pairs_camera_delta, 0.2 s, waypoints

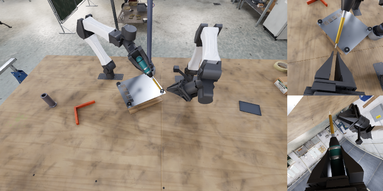R 20 -128 687, 48 79 -38, 81 -57 -15, 33. L 133 -36 703, -64 30 71, 40 -65 64, 11. Camera 719, -4 -62 -78

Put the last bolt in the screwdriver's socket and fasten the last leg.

R: position x=-9 y=-3 z=+7 rotation rx=+0.6 ry=-2.3 rz=+0.9 grip=-10 | L: position x=+16 y=+0 z=-11 rotation rx=+0.4 ry=-3.4 rz=-1.6
